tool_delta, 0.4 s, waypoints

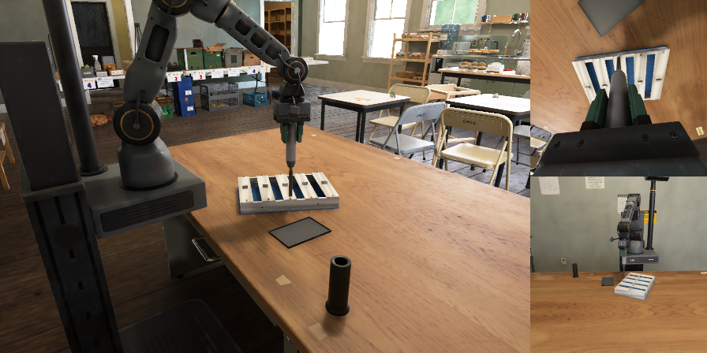R 71 277 968, 0 100 0, -99 0 -17, 30. Base. Camera 514, -1 38 93, 100 2 0

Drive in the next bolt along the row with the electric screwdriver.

R500501494501500499471 B500500500
